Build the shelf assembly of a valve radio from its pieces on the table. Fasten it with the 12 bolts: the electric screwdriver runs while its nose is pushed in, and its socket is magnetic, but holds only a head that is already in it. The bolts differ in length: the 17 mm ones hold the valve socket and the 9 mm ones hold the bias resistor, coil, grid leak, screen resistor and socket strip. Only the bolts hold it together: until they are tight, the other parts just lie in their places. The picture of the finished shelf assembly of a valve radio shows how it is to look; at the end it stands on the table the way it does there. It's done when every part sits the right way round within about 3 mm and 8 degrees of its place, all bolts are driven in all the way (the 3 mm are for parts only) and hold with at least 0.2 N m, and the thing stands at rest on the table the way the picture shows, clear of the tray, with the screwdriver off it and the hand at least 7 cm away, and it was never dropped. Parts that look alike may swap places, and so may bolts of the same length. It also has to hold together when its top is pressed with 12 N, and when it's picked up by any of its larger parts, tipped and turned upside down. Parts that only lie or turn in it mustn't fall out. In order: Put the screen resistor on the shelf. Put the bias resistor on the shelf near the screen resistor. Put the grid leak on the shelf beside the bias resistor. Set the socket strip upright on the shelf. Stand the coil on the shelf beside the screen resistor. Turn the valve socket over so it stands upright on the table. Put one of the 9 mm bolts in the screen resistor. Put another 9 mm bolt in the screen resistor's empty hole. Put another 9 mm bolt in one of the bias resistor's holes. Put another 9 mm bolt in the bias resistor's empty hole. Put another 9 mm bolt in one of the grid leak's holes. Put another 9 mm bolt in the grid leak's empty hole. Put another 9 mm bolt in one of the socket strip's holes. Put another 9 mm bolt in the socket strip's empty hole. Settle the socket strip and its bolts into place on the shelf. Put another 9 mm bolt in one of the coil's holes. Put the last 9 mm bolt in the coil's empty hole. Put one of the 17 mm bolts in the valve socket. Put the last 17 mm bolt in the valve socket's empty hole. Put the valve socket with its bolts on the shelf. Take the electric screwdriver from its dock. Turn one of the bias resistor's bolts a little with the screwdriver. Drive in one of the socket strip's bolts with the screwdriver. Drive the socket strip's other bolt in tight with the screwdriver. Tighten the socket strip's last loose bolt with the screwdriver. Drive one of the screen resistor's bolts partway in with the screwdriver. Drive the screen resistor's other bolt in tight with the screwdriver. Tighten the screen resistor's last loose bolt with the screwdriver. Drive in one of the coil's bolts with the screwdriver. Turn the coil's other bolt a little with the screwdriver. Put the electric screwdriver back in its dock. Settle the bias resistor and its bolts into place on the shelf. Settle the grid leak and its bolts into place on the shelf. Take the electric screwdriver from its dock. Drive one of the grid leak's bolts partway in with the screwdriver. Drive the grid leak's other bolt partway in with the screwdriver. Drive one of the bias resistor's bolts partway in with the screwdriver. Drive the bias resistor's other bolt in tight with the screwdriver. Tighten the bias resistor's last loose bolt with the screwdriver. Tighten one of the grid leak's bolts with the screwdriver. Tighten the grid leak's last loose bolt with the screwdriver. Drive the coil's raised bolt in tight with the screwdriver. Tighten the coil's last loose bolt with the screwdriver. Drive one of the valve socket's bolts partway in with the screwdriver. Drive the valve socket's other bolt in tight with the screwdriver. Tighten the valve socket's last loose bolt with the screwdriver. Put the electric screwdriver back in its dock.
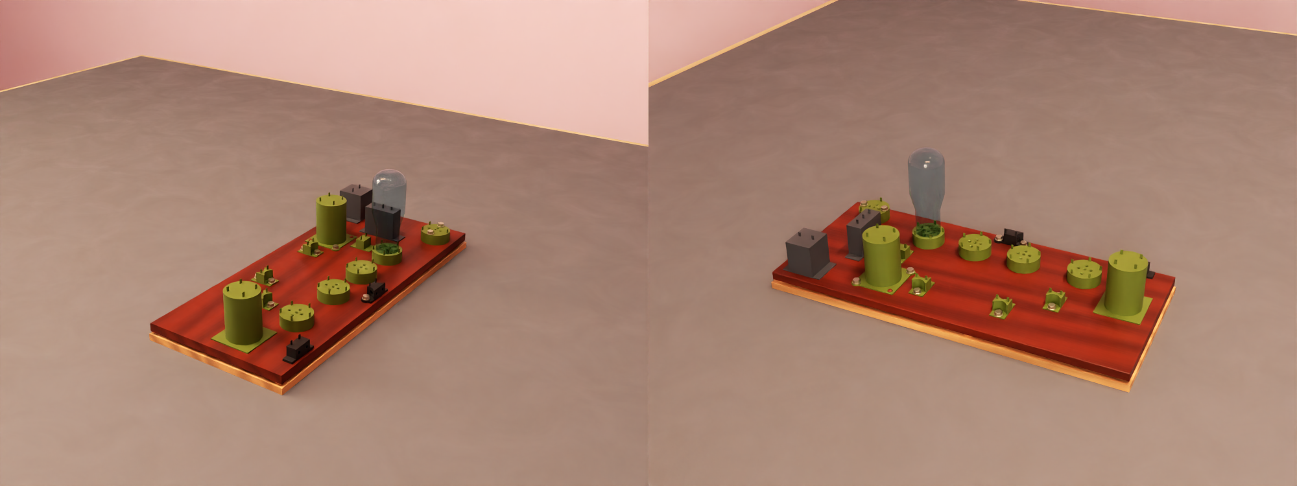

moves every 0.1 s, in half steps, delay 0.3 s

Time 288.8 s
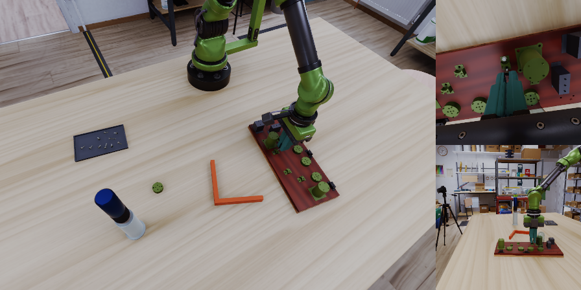C555 R559638348500600501463499593005e522531394

R501510502
R500508500
hold
R500504500
R500504500
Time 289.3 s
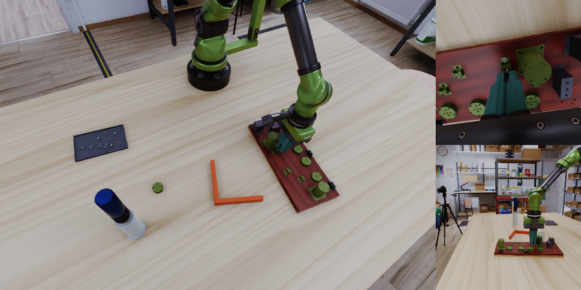C555 R559640348499600500461500592005e523531394

R500504500
hold
hold
hold
hold
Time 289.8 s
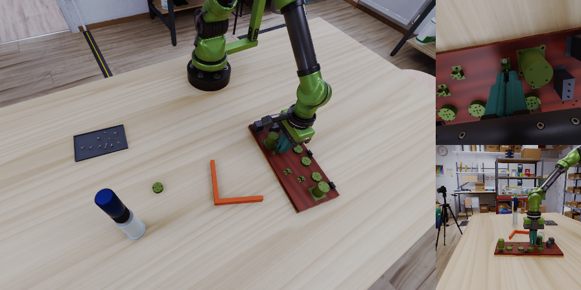C555 R559641348499600500461500592005e523532393

hold
hold
R500500500
R500496500
R500490500
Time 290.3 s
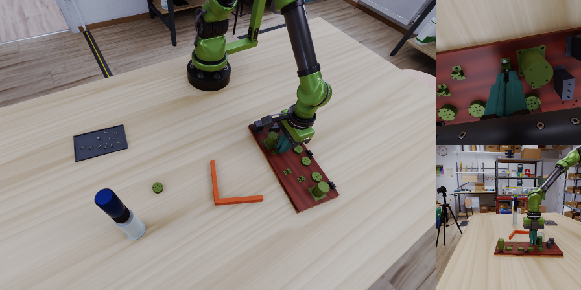C555 R559641348499600500461500592005e523532393

R500486500
R500490500
R500496500
hold
hold
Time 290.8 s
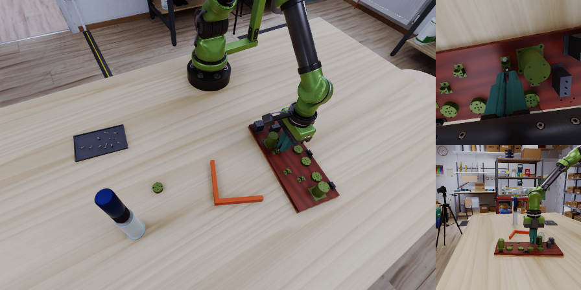C555 R559639348499600500461500592005e523531394

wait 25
R500504500500498500500
R503506501
R501508502501498497500
R500508500
R500508500500500500500
R502506499
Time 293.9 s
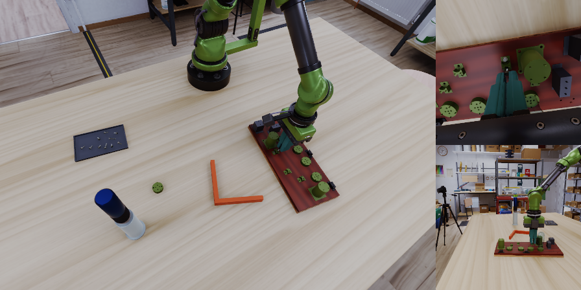C555 R559639348499600500460500592005e523531394

R500504500
R500504500
R500504500
hold
hold
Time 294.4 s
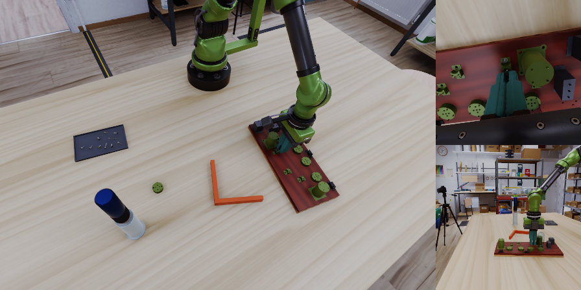C555 R559641348500600500460500592005e523532393

hold
Re490500494
hold
hold
hold
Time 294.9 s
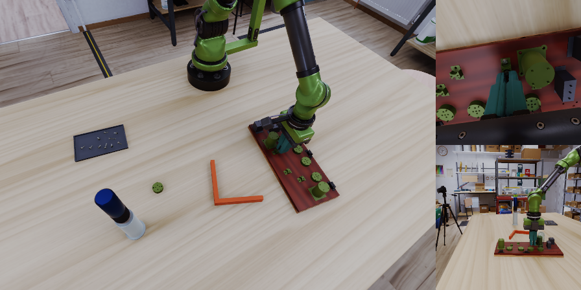C555 R559641348500600500460500592005e523532393

R500502500
R500504500
R500506500
hold
hold
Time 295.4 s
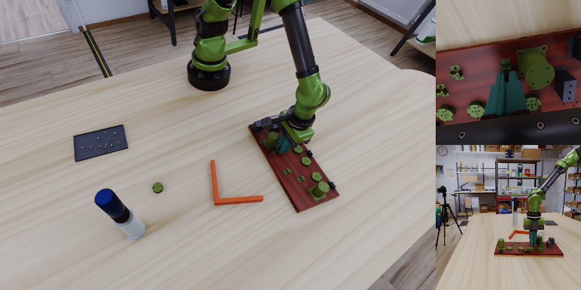C555 R559642348500600500460500592005e522532392

hold
hold
hold
R500502500
R500500500
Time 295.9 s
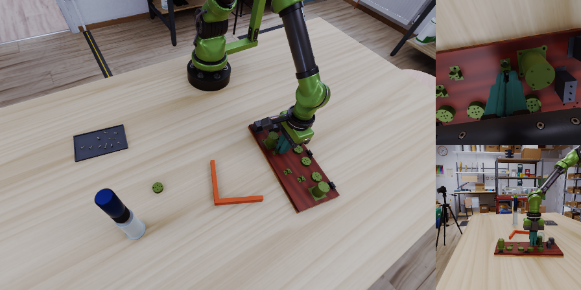C555 R559642348500600500460500592005e522532392

R500498500
hold
hold
R502502499
R502504499
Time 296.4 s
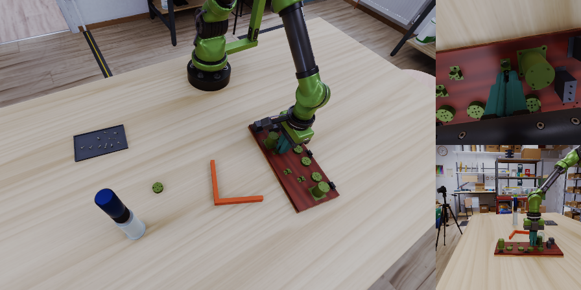C555 R559642348500600500460500592005e522532392

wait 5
R500502500
R500500500
R500498500
hold
hold
R498502501
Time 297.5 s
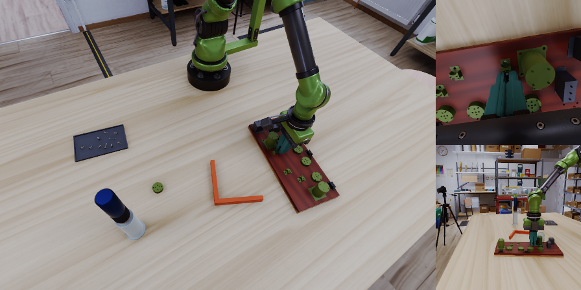C555 R559642348500600500460500592005e522532392

R498504501
hold
hold
R500502500
hold
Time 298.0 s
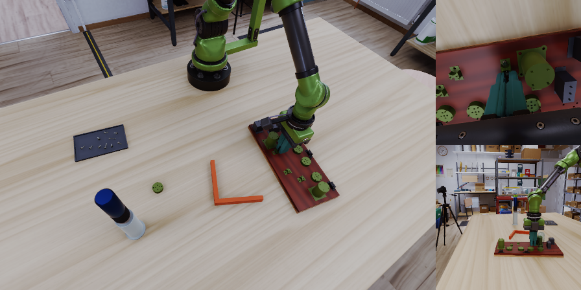C555 R559642348500600500460500592005e522532392

Re493502495
hold
R500500500
R500500500500500500505
hold
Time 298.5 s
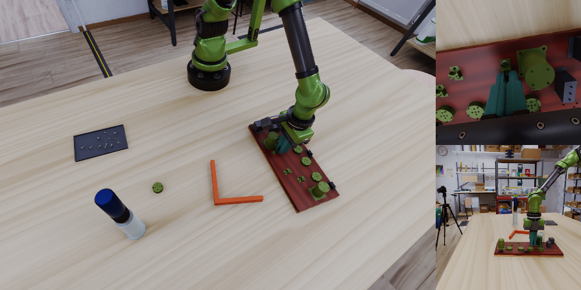C555 R559642348500600500460500592005e521532391

hold
hold
hold
hold
hold
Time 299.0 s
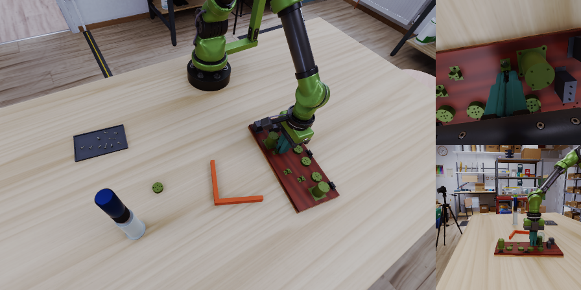C555 R559642348500600500460500592005e521532391

R500496500
R500494500
R500492500
R500488500
R500486500
